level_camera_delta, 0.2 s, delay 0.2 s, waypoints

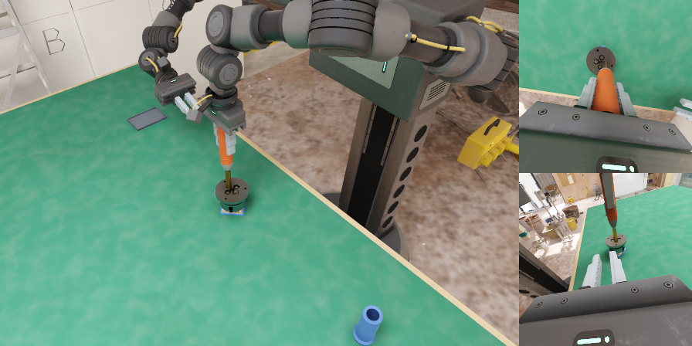R -182 647 888, 61 29 -74, -77 -1 -64, 17. L -81 615 713, 0 100 0, -62 0 78, 33. Base. Camera 827, 0 71 71, 100 0 0

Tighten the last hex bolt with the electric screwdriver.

R500500499501500501500 L499484500500500500467 B500500500
